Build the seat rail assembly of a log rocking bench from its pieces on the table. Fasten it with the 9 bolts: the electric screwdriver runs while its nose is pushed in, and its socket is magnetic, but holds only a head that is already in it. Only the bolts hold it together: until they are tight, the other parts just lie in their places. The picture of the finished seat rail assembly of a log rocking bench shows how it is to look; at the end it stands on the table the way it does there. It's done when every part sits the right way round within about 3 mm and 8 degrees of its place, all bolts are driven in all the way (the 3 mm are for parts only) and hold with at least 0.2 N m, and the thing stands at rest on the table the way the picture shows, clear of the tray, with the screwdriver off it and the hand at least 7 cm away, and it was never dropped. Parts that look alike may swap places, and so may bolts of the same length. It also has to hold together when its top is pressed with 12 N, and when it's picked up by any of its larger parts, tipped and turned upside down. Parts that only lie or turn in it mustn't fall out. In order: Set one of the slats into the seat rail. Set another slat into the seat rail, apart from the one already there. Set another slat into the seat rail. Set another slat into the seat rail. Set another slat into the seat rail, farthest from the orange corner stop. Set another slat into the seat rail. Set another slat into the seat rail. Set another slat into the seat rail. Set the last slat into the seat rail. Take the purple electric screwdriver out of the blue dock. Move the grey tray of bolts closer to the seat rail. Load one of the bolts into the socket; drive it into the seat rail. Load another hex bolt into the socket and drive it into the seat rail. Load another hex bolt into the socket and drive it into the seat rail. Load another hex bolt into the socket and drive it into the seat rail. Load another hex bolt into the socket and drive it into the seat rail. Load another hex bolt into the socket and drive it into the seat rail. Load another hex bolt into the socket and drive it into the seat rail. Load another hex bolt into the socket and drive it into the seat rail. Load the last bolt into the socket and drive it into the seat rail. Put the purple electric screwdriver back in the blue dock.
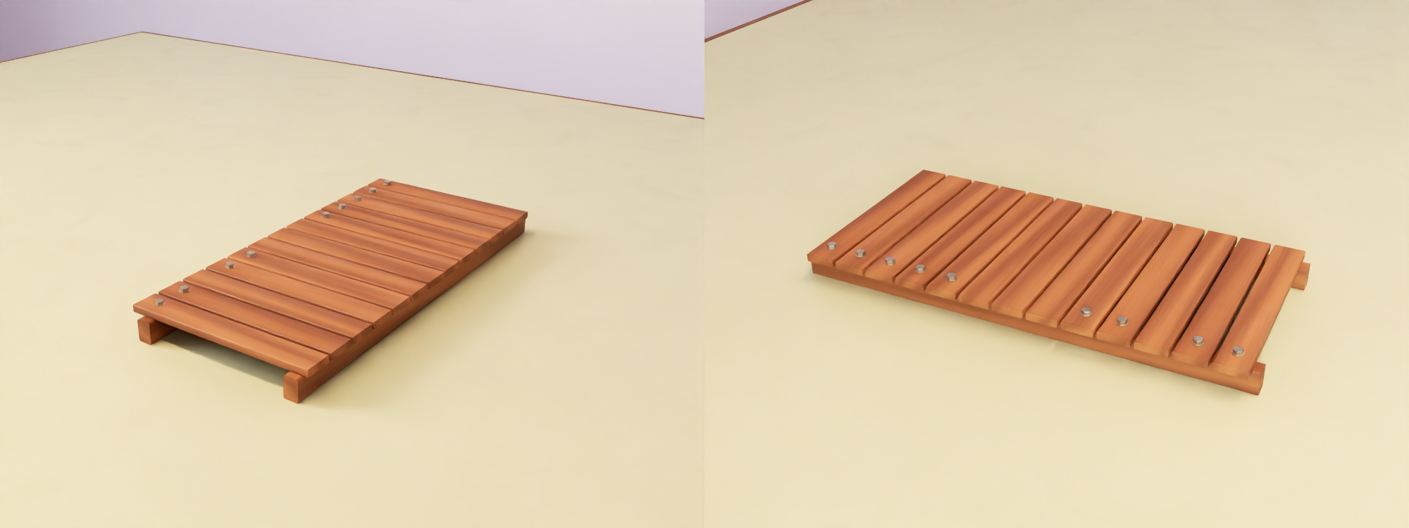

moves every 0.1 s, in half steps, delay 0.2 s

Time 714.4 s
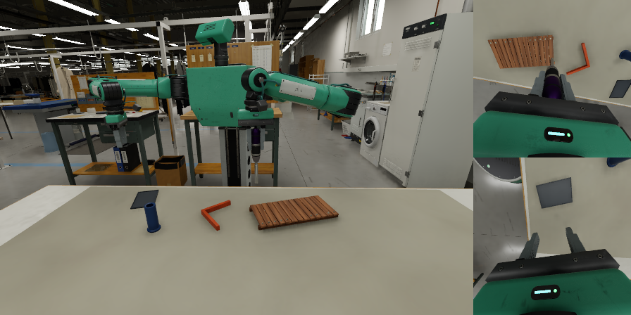C520 R377564484500600500516500401056e324507560 L510558433501600500400501505029e593525462

L397500495499510502500
L397496492497510501500
L397498492499510502500
L397498495499512502500
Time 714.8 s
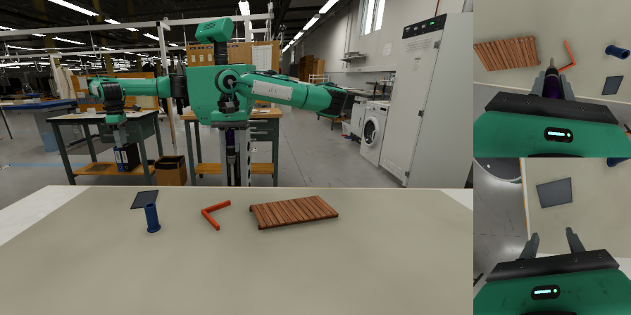C520 R377564484500600500516500401056e324506560 L488558431500600500401500512029e573524453

L397498495500512500500
L397498495500512500500e397490481
L397496495499512502500
L398496493499512502500
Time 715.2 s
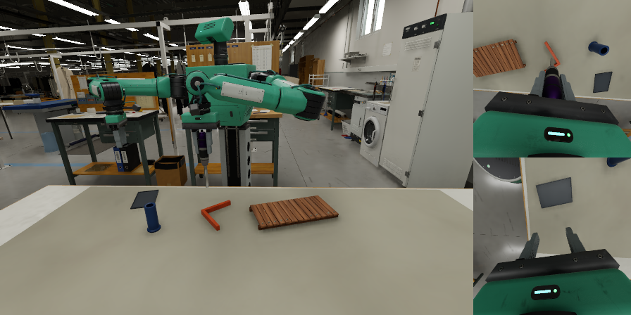C520 R377564484500600500516500401056e324507561 L466559429501600500402501520029e552523448

L398496493499510502500
L400500494499510502500
L399500496499510502500
L406502496497508501500e398486517
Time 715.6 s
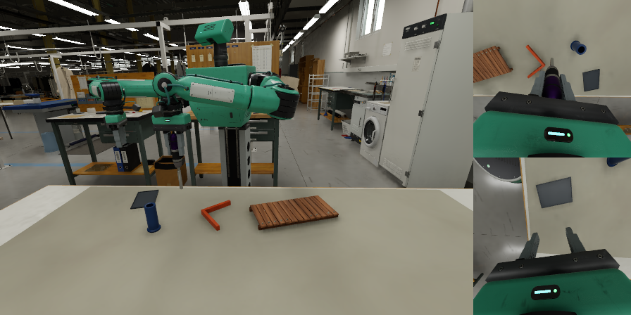C520 R377564484500600500516500401056e324507561 L444559428500600500404500528029e530521448

L414508494497506501500
L432516496499506502500
L462530497
L487528499
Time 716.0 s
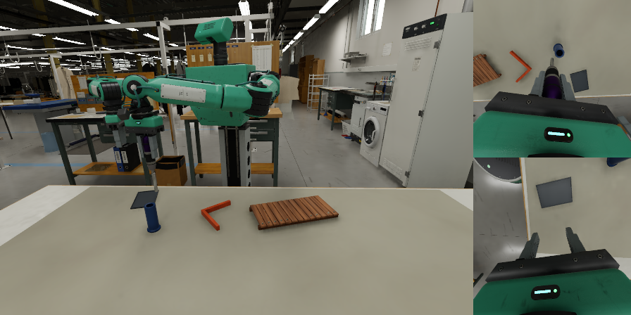C520 R377564484500600500516500401056e324506560 L423561426501600500406501533029e511519452

L500514500
L504500500
hold
hold
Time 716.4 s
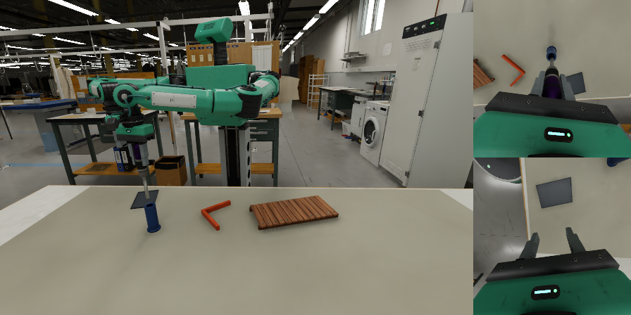C520 R377564484500600500516500401056e324506560 L420566426500600500406500534029e509521453

hold
hold
hold
hold
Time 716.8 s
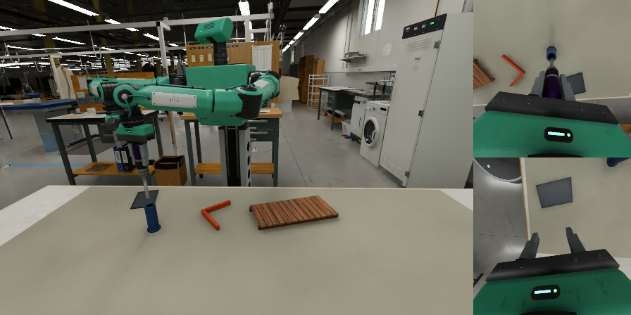C520 R377564484500600500516500401056e324506560 L420565426500600500406500534029e509521453

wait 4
L503502502
L504512500
L504524500
L504536500
L504550500
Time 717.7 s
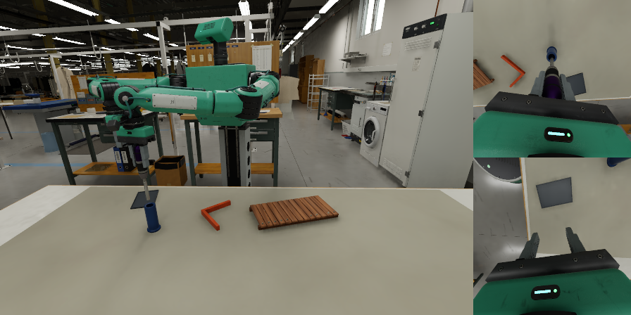C520 R377564484500600500516500401056e324506560 L420568425500600499406500534029e509523453

L503562502e497528505
L502566504
L503560502
L503550502
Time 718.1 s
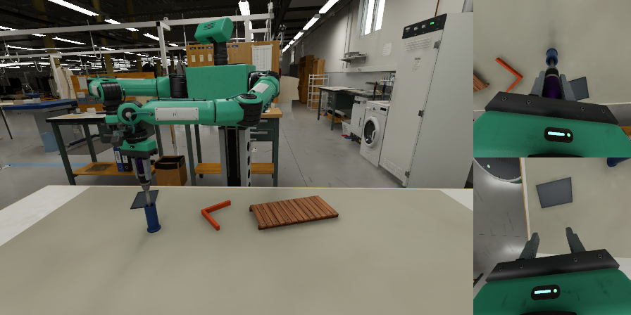C520 R377564484500600500516500401056e324507560 L420582425500600499406500534029e510529453

L503536502
L502520504
hold
hold
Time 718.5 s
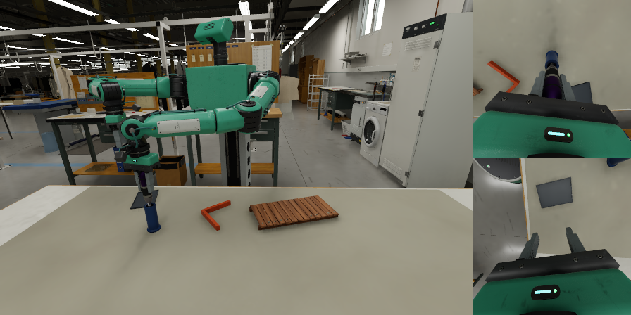C520 R377564484500600500516500401056e324507560 L420590426500600500406500534029e510534454

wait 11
L503500502
L503504502
L503506502
L502506501
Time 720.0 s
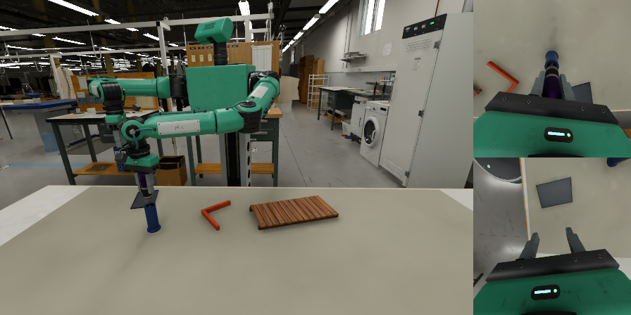C520 R377564484500600500516500401056e324507560 L420591426500600499406500534029e510535455

L502506501
L503504502
L503504502
L503506502
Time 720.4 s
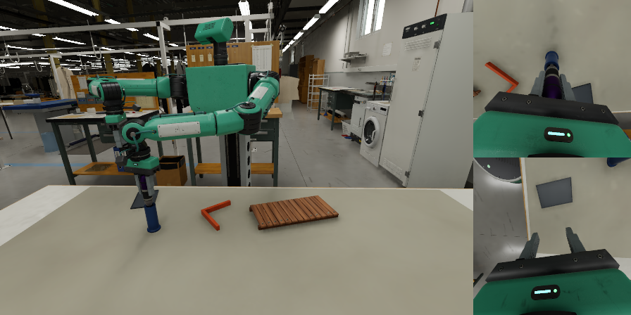C520 R377564484500600500516500401056e324507560 L420593426500600500406500534029e509535455

L502506501
L502506501
L502504501
L503496502
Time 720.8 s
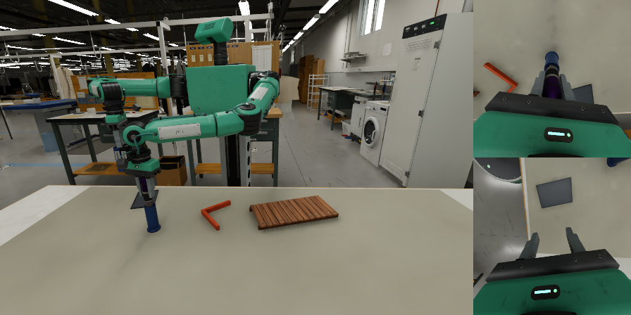C520 R377564484500600500516500401056e324507560 L420595426500600500406500534029e509536455

L501492503
L502494501
hold
hold
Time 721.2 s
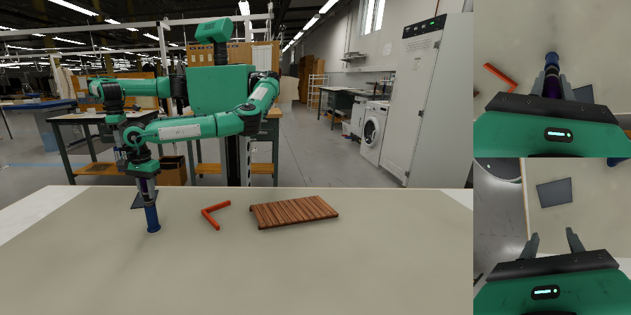C520 R377564484500600500516500401056e324507560 L420595426500600499406501534029e509537455

hold
hold
L501498503500500500527
hold
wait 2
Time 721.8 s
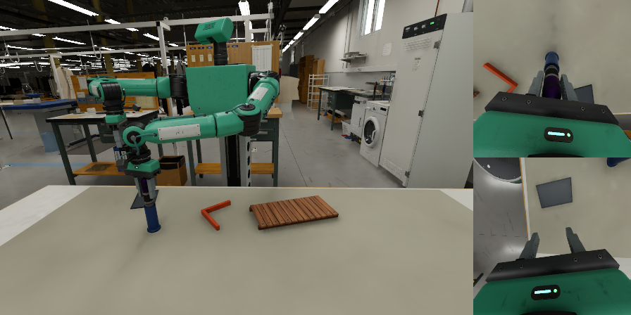C520 R377564484500600500516500401056e324507560 L420595426500600500406501534056e509537455

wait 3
L503492502
L503486502
L502472501
L502458501
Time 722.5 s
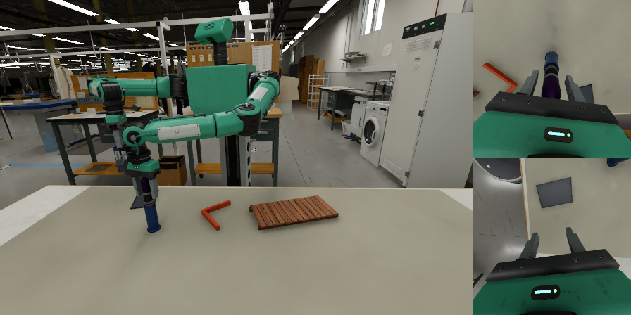C520 R377564484500600500516500401056e324507560 L420594426500600500406501534056e509536455

L503442502
L503434502
L502434501
L502440504
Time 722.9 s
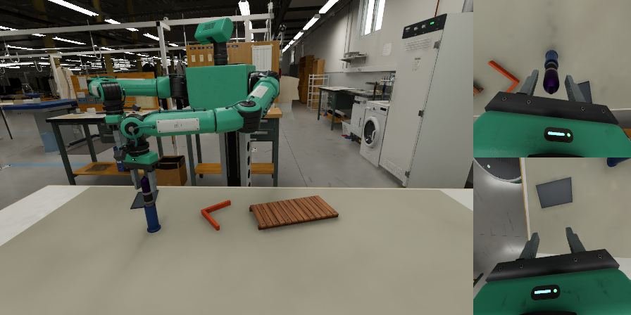C520 R377564484500600500516500401056e324507560 L420585426500600499406501534056e509531454

L502452501
L502466501e494478499
L502480501
hold
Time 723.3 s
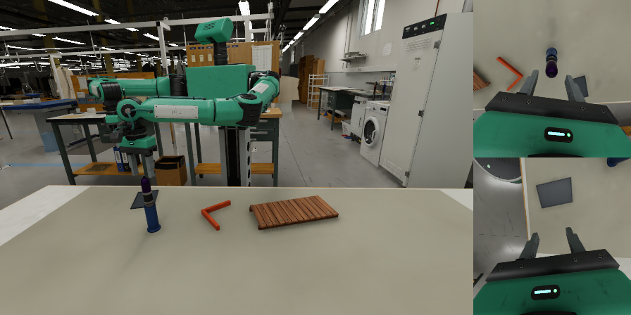C520 R377564484500600500516500401056e324507560 L420574426500600500406500534056e509526453

hold
hold
hold
L503498502
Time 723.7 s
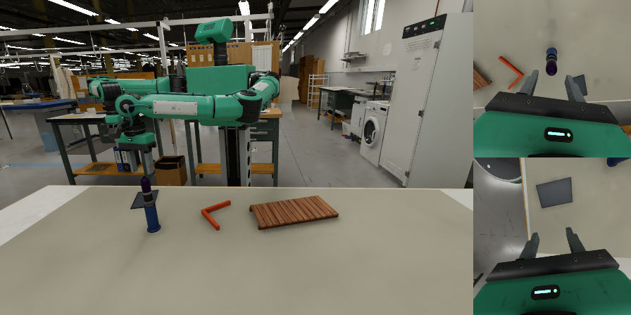C520 R377564484500600500516500401056e324507560 L420572426500600500406501534056e509525453

hold
hold
hold
hold
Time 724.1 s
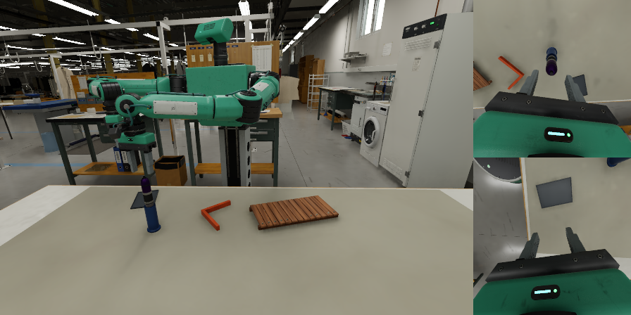C520 R377564484500600500516500401056e324507560 L420572426500600500406501534056e509525453

hold
hold
hold
hold
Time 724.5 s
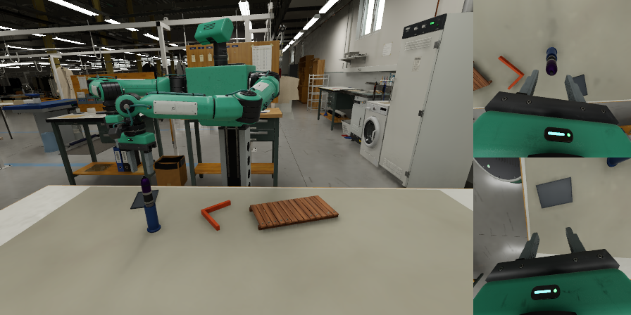C520 R377564484500600500516500401056e324507560 L420572426500600500406501534056e509525453

done
